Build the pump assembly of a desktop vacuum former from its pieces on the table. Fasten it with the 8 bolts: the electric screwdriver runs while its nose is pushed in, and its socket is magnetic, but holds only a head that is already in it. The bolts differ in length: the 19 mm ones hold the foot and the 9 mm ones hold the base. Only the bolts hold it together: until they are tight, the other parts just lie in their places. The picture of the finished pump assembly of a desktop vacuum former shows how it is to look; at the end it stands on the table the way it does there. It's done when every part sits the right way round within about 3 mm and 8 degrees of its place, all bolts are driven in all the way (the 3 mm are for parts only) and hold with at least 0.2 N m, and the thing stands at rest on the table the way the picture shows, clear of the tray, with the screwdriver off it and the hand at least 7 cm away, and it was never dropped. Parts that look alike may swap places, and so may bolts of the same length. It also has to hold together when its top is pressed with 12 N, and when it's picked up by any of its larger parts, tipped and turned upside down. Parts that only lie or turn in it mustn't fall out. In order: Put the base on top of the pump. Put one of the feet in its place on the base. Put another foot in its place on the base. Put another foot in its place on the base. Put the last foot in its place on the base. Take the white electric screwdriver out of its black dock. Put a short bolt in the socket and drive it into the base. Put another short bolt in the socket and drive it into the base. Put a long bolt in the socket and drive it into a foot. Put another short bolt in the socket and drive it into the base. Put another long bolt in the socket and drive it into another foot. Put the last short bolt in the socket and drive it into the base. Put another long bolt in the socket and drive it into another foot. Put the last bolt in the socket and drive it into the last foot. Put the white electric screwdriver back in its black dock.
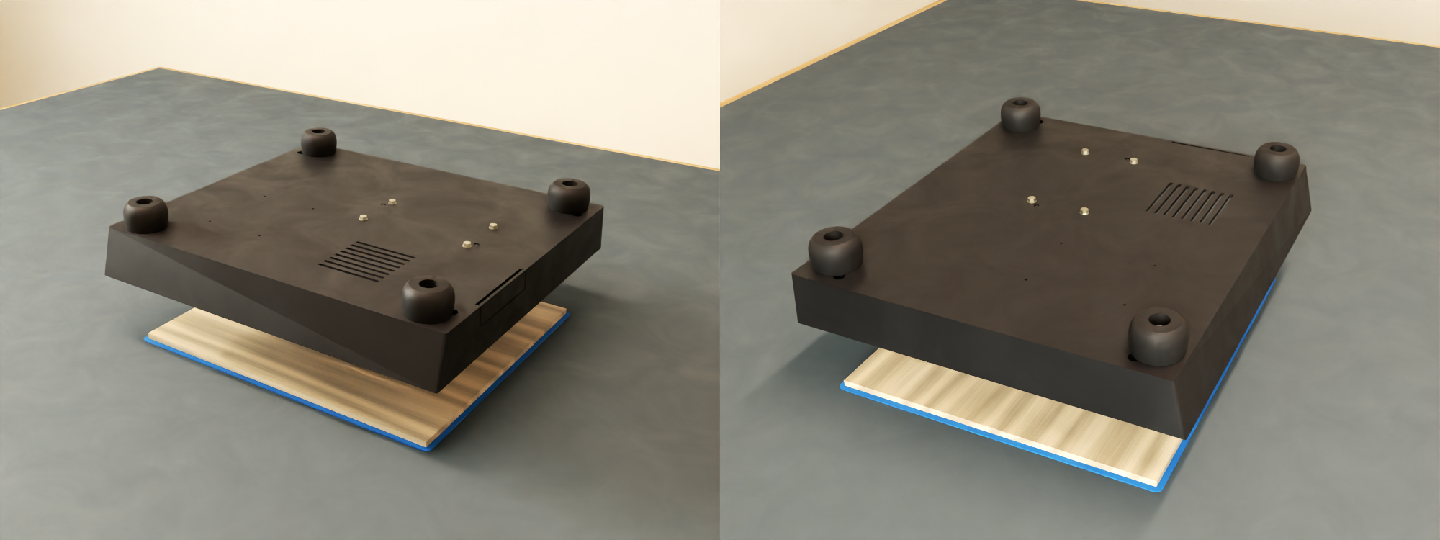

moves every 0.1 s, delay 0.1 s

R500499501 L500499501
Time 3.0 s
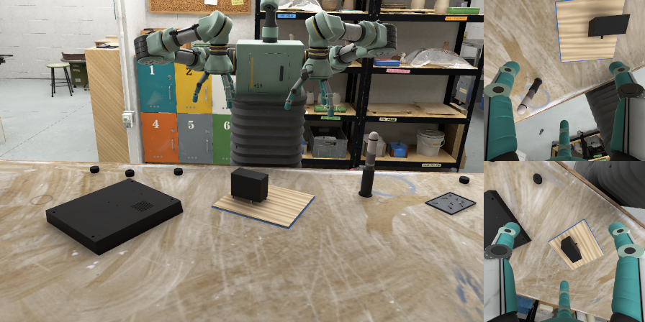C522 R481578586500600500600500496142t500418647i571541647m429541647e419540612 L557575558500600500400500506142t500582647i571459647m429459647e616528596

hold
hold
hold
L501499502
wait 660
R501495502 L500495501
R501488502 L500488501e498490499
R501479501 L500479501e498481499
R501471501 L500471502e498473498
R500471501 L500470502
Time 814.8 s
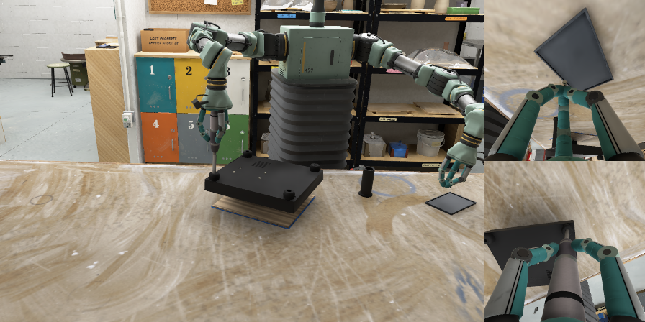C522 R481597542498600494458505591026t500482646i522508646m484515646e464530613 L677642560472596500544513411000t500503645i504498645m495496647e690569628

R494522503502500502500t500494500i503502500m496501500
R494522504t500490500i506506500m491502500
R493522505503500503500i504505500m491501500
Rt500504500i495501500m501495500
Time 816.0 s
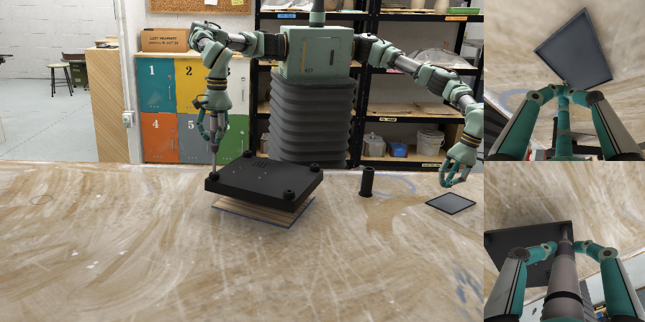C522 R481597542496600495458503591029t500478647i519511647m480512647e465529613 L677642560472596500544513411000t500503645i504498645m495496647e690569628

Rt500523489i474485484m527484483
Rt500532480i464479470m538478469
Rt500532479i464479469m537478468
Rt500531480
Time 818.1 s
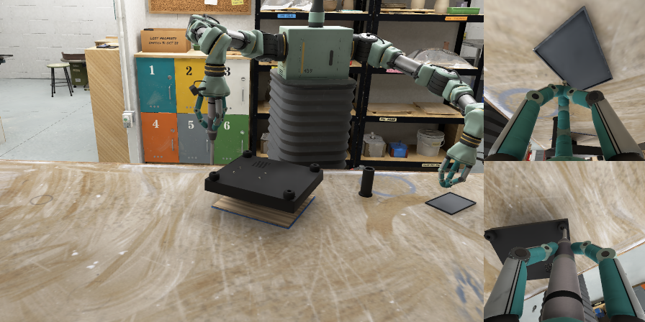C522 R479587543495600497458501591024t500480646i516510646m482510646e465524615 L677642559473596500545513411000t500503645i504498645m495496647e691569629

hold
hold
hold
hold
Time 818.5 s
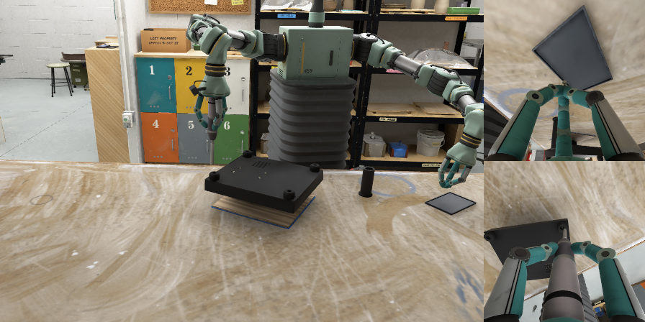C522 R479587543494600497459500591024t500480646i516510646m482510646e465523614 L677642559473596501544513411000t500503645i504498645m495496647e691569628

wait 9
Ri465478469
hold
hold
hold
hold
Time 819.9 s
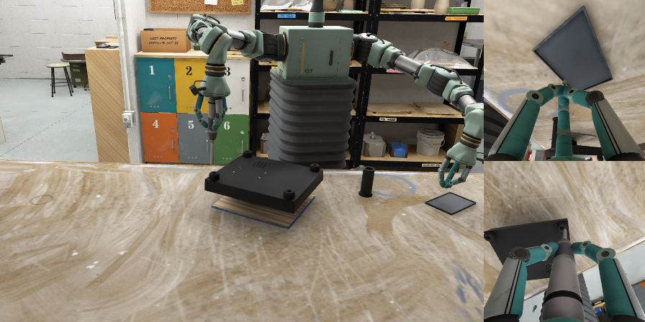C522 R479587543494600497459500591024t500480646i517510646m482510646e465523614 L677642559473596501545513411000t500503645i504498645m495496647e691569628

hold
hold
hold
hold
hold
hold
Rm538480469
hold
hold
Rm537480469
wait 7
Ri465478469
hold
hold
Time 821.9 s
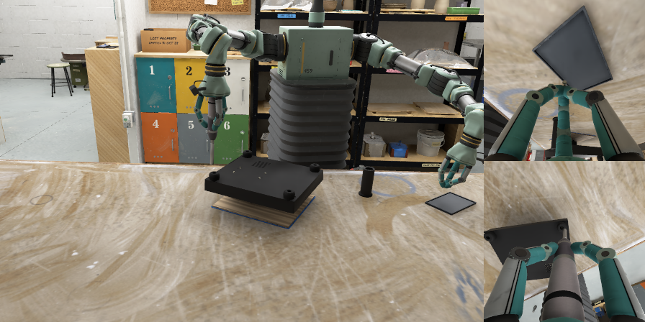C522 R479587543494600497459500591024t500480646i517510646m482510646e465523614 L677642559473596501545513411000t500503645i504498645m495496647e691569628

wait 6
R501498502 L499498502500501500500
R503499502500500499500 L496498504499504500500
R506499503501500499500 L491498508497507500500
R512500505502502497500 L483497514494514499500
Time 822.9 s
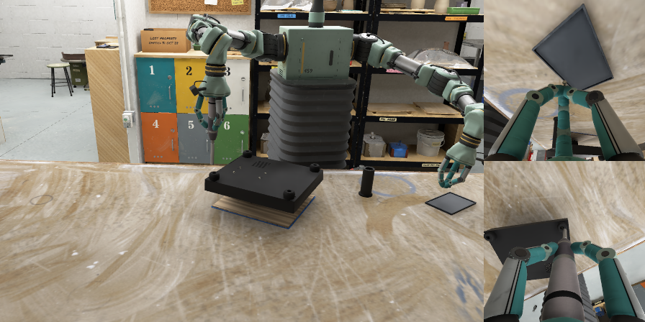C522 R479587543495600498459500591024t500480646i517510646m482510646e465523614 L676642559473596501543513410000t500503645i504498645m495496647e691569628

R519501507504503496500 L473495521492522499500
R527503510506504494500 L461494529489531498500
R534505512508505492500 L451493536487537498500e519505522
R540507513510506490500e517505485 L445493540485541498500
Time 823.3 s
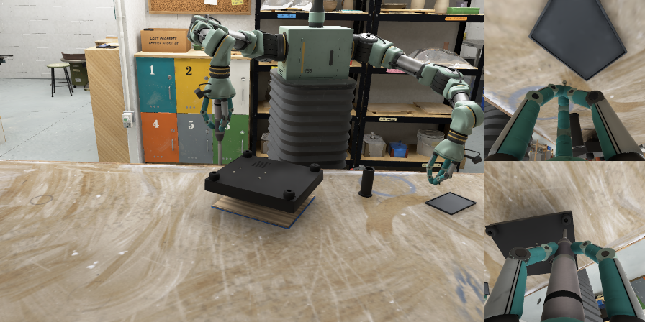C522 R485589545500600502462498592024t500480646i517510646m482510646e466524613 L667641566474597498520504402000t500503645i504498645m495496647e696569634

R543508515512508489500 L443492541484543498500
R546508516513508489500 L442492540485545497500
R547507516513508489500 L442492538485545496500
R547508516514508489500 L439493535486544495500
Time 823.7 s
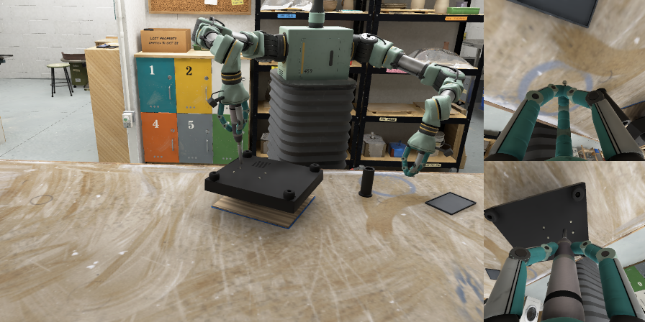C522 R499592549512598514469490594024t500480646i517510646m482510646e470526610 L649639578476597494473487405000t500503645i504498645m495496647e701570640

R547509516514508490500 L437492532486543495500
R547510516514508490500 L434492527487542495500
R548510516514507490500 L433493522487541495500
R548510516514507490500 L432493517488539494500
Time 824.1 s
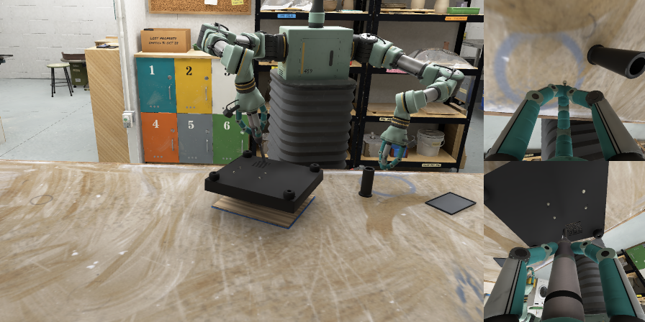C522 R515595554524593528475479594024t500480646i517510646m483510646e475530605 L629637587478597490432477431000t500503645i504498645m495495647e699569637

R548510516514507490500 L431494515488538494500
R547510517515507491500 L431493513489538494500
R547510517515507491500m536479469 L432493513489538493500
R547510517515507491500 L433492512489538493500
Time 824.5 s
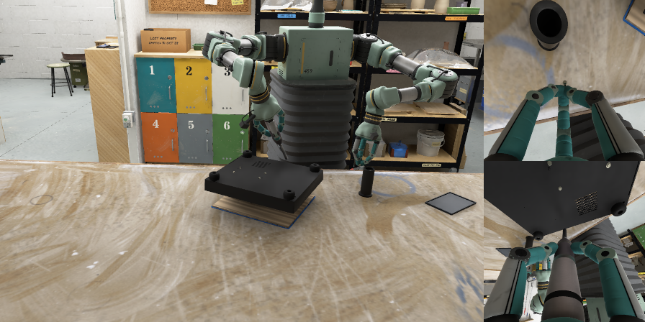C522 R530599559536584539479466592024t500480646i517510646m483510646e480536601 L607635592479597486408476468000t500503645i504498645m495495647e687569625

R547509517515507492500 L434493512489536493500
R544509517514506493500 L440493511490533493500
R539510516512505494500 L448494510492528494500
R532510516509503495500 L461495508494521495500
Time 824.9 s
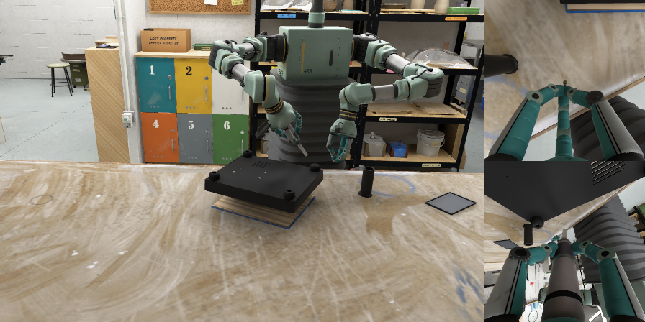C522 R545603564546574549482453587024t500480646i517510646m482510646e485543598 L587633595481597483402482508000t500503645i504498645m495495647e669565613

R524511515 L474497507496515497500
R517508513 L485497504
R510506510 L494498503
R506502506
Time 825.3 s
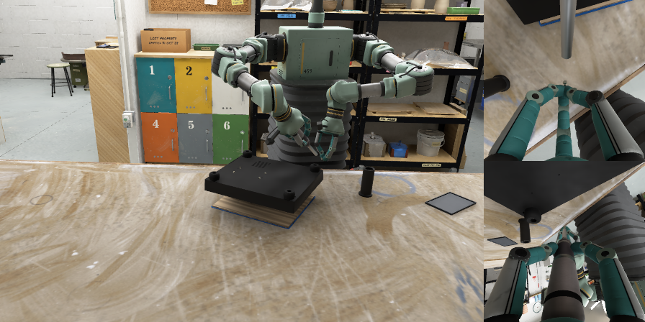C522 R552606568550569553482449584024t500480646i517510646m482510646e488548597 L578633597482597482404486525000t500503645i504498645m495495647e658563608

hold
hold
hold
hold
hold
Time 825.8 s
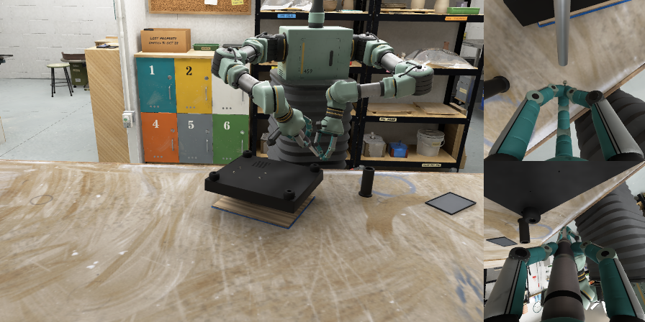C522 R553607569550569553482449584024t500480646i517510646m482510646e487549597 L578633597481597482404486525000t500503645i504498645m495495647e657562608

hold
L501499501499500499500
Rm537480470
hold
L500499502500500500500
